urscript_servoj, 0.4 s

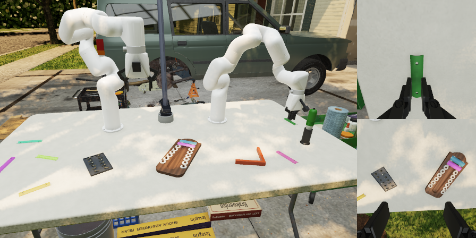R joints 61 -29 -23 125 -11 82 -135, 356 -154 1089, 0 0 -100, 6 100 0, 89. L joints -30 26 -47 127 31 39 -94, 165 788 803, 0 0 -100, 8 -100 0, 16. Camera 1308 -144 1360, -90 16 -41, 17 99 0
servoj([1.0616, -0.5060, -0.4027, 2.1827, -0.1936, 1.4326, -2.3485]) # right
rq_move(0) # right
servoj([-0.5189, 0.4595, -0.8266, 2.2180, 0.5447, 0.6720, -1.6479]) # left
rq_move(208) # left

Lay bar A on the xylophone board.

servoj([1.0297, -0.5212, -0.3539, 2.1875, -0.1758, 1.4485, -2.1899]) # right
rq_move(112) # right
servoj([-0.5478, 0.4902, -0.7872, 2.2228, 0.5840, 0.6404, -1.6751]) # left
